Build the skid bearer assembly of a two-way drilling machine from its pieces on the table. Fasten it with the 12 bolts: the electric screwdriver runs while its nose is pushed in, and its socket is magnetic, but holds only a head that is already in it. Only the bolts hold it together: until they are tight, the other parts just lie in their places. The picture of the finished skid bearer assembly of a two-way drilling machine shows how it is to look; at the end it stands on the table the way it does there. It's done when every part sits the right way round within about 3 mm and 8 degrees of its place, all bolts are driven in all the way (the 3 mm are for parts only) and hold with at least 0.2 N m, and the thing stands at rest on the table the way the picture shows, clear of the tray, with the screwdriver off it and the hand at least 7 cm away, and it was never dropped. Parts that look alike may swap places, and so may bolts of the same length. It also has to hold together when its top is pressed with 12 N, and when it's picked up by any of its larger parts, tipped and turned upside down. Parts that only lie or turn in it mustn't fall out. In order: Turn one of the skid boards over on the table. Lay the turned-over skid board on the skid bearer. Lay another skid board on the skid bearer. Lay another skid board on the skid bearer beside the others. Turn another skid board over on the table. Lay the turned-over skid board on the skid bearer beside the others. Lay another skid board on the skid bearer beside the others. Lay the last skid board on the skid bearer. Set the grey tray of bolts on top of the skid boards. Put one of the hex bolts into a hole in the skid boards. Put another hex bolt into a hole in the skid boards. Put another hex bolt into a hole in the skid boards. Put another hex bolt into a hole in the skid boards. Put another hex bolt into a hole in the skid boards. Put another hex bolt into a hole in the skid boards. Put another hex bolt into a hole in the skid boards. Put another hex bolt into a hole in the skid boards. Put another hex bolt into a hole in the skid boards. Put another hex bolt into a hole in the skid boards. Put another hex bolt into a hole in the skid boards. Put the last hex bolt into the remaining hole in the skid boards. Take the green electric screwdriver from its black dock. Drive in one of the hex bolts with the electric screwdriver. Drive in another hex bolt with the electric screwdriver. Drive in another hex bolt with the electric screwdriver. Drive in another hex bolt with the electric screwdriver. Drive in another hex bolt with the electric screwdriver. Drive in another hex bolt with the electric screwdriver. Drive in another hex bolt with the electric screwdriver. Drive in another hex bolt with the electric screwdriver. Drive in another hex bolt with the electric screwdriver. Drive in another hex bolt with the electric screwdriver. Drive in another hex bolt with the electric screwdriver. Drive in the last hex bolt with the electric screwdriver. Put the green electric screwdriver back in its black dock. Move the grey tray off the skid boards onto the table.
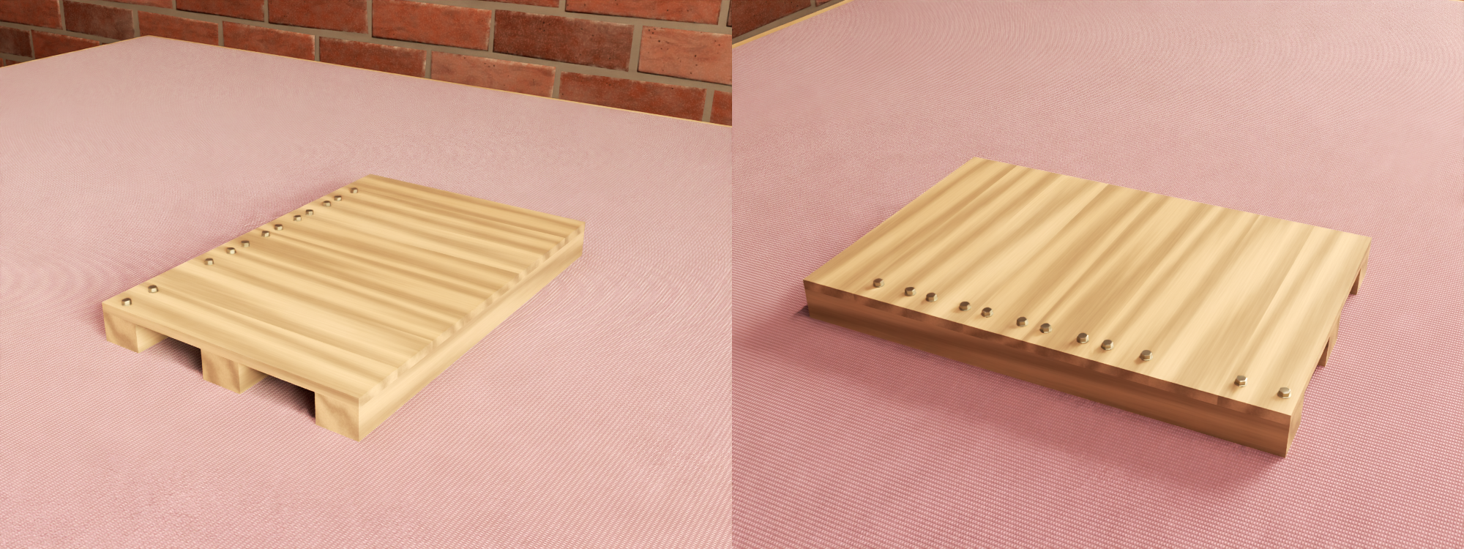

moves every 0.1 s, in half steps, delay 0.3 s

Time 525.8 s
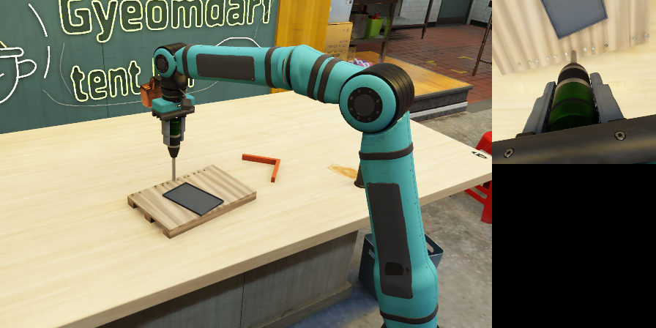C528 R458641540499600500428499431038

R502510499
hold
hold
hold
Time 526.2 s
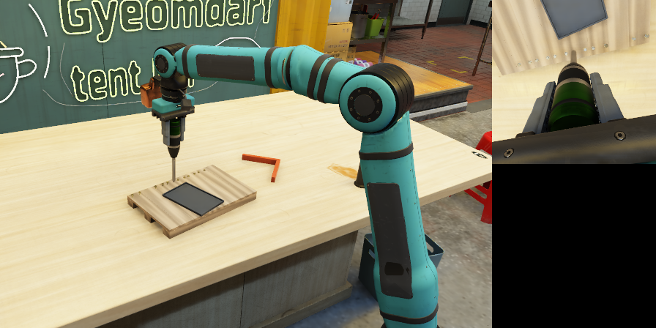C528 R458641540499600500428499431038

R502510499
hold
R502510499
hold
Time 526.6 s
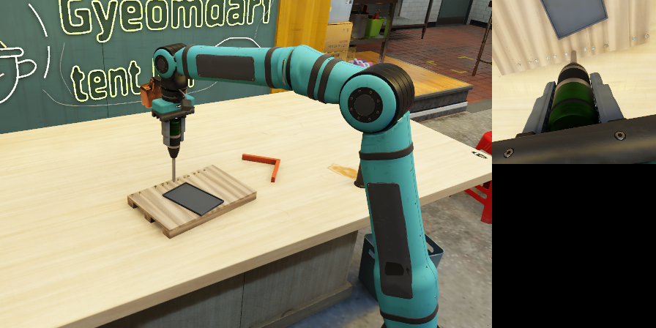C528 R458642540499600500428499431038

hold
hold
hold
hold
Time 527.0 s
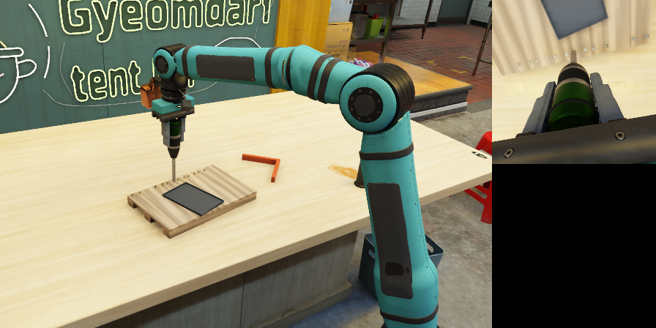C528 R458642540499600501428500431038

hold
hold
hold
hold
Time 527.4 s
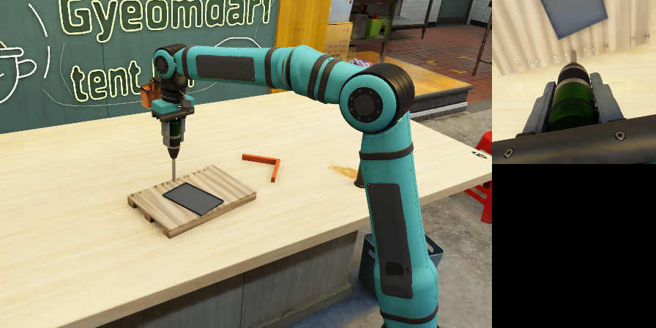C528 R458642540499600501428500431038

hold
hold
hold
hold
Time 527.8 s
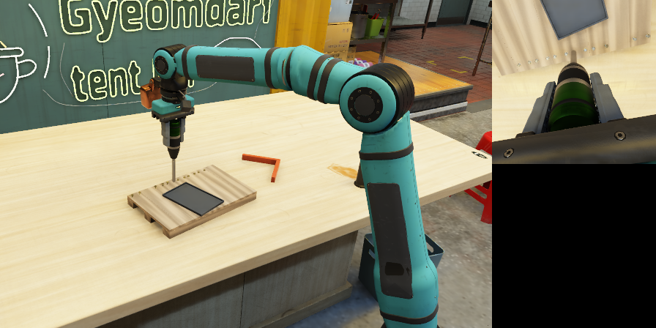C528 R458642540499600501428500431038

hold
hold
hold
hold
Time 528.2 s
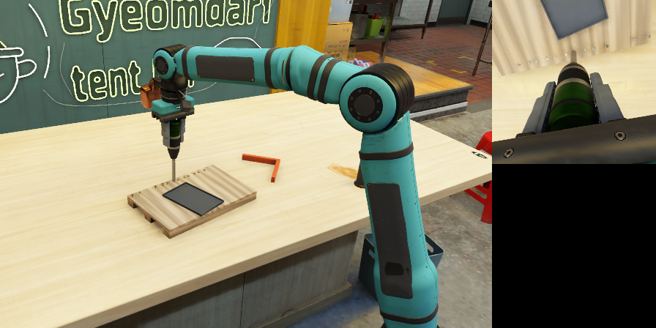C528 R458642540499600501428500431038

hold
hold
hold
hold
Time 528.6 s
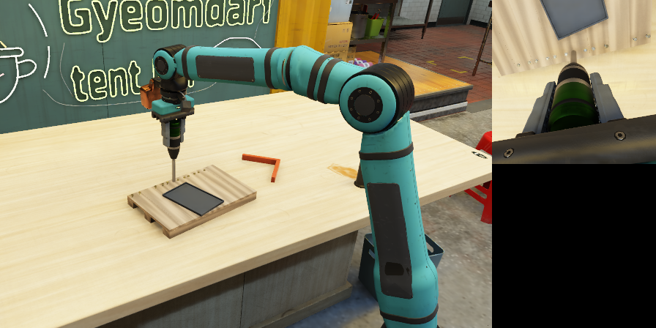C528 R458642540499600501428500431038

hold
hold
hold
hold
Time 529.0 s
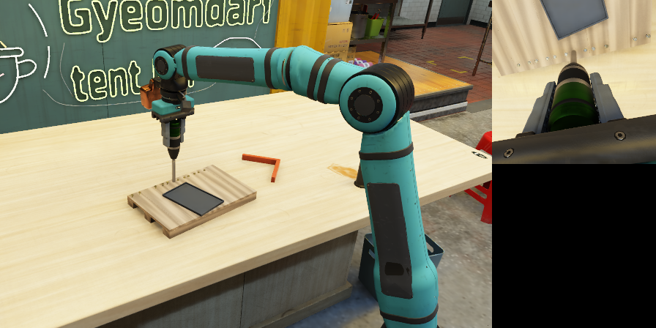C528 R458642540499600501428500431038

hold
hold
R502500499
R502494499
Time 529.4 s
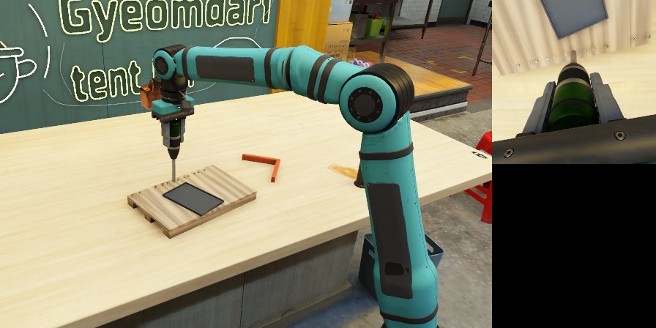C528 R458642540499600501428500431038

R502486499
R501480498
R499476498
R492472491
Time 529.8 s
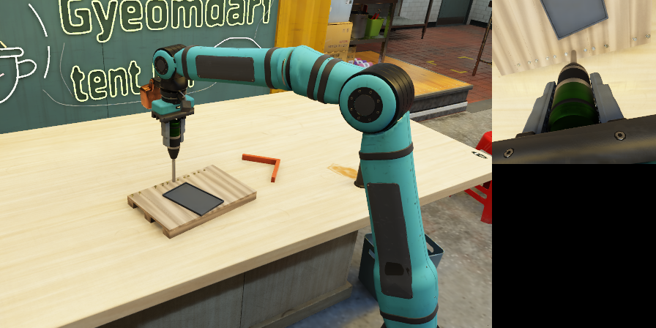C528 R458642540499600501428500431038

R483476487
R476486482
R477490485
R484494489
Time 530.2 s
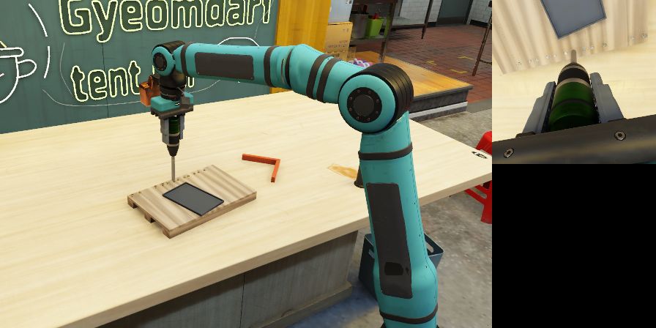C528 R457639539499600501428500431038

R493494496
hold
hold
hold
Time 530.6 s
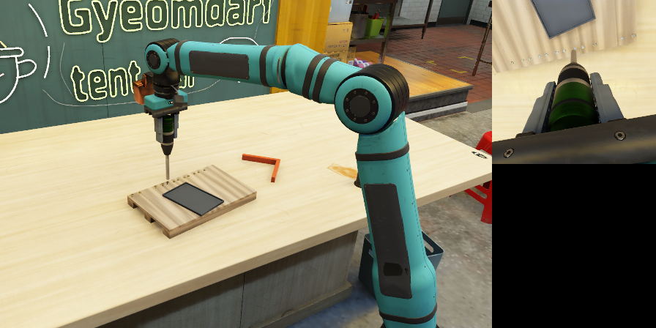C528 R453638537500600501428500431038

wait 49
R505494497
R506496495
R508496494
R508498494
R506502493
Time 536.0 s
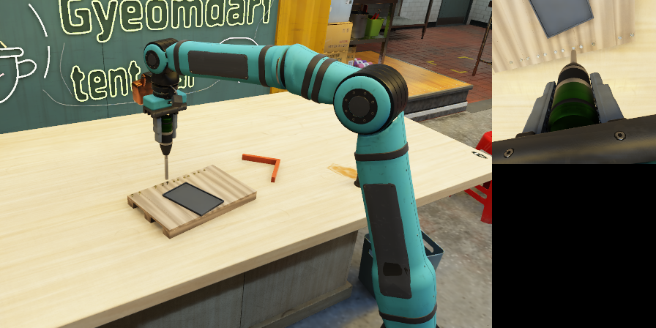C528 R453638537499600500428500431038

R504504495
R503504497
R502504499
R502504499
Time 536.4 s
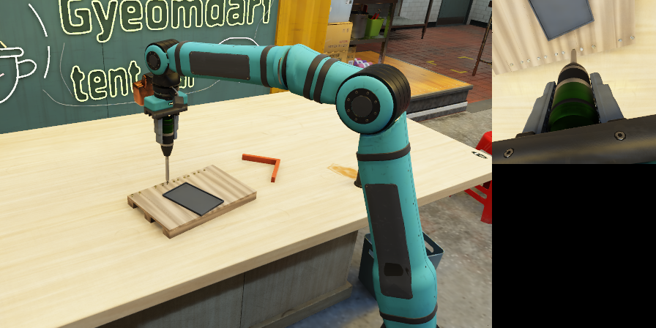C528 R454639536499600501428500431038

R502504499
R502508499
R504508499
R504510499
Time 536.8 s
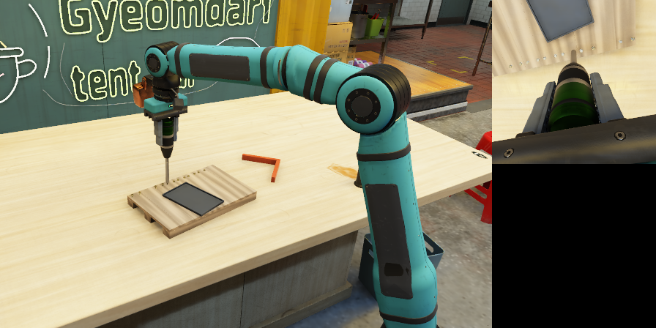C528 R454640536499600501428500431038

R502510501
hold
R502508499
R502508499
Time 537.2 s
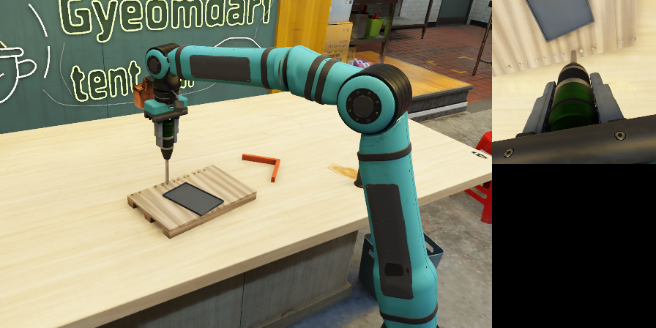C528 R454641536499600501428500431038

hold
R502508501
R502508499
R502510499
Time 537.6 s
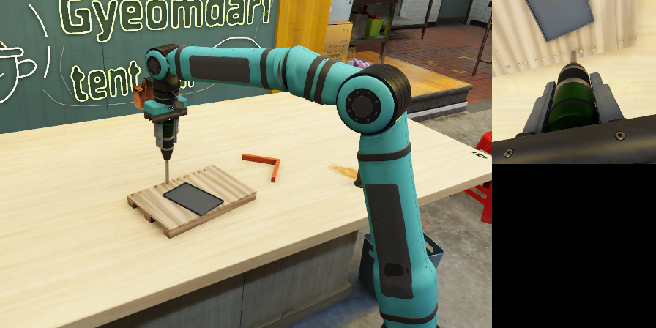C528 R454641536499600501428500431038

hold
hold
R502510499
hold
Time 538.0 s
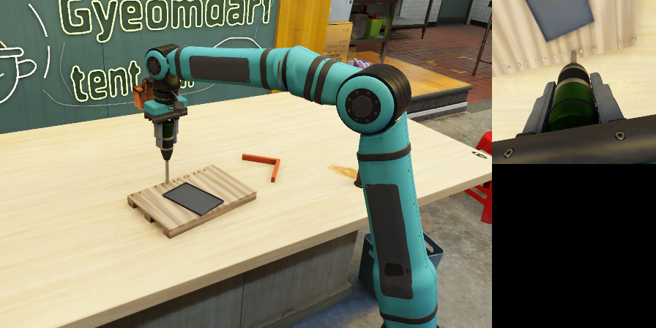C528 R454641536499600501428500431038

R502512499
hold
R502512501
hold
